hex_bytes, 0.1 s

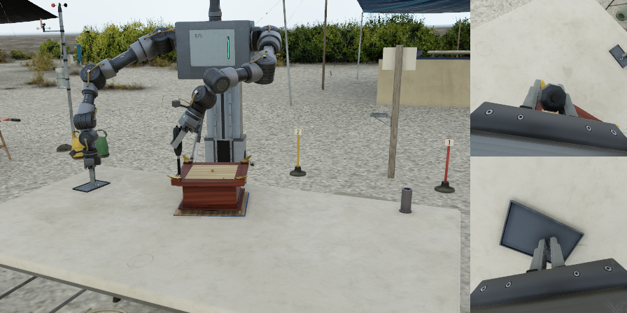R -688 672 2142, 0 100 0, -14 0 99, 9. L -238 410 1752, -56 81 -15, -25 0 97, 31. Base. Camera 698, -1 26 97, 100 2 0

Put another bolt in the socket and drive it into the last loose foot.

8017FB81D800800800E947F07FA7FB800800800FEF800800800
